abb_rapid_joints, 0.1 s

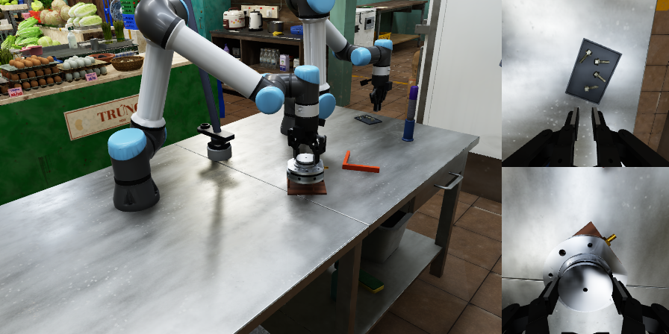R joints 37 18 106 124 90 123, 424 25 112, 0 0 -100, 100 7 0, 69. L joints -75 -4 135 132 90 -75, 287 739 86, 0 0 -100, 0 100 0, 19. Camera 1184 -959 673, -65 62 -43, 70 71 -4
T_ROB_R: MoveAbsJ [37.1,17.8,105.8,124.2,89.7,123.1], vmax, fine, tool0;
T_ROB_R: g_MoveTo 68.8;
T_ROB_L: MoveAbsJ [-74.8,-3.5,135.2,131.6,90.0,-74.6], vmax, fine, tool0;
T_ROB_L: g_MoveTo 19.2;

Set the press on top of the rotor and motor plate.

T_ROB_R: MoveAbsJ [37.2,18.2,106.0,124.9,89.6,123.2], vmax, fine, tool0;
T_ROB_R: g_MoveTo 59.0;
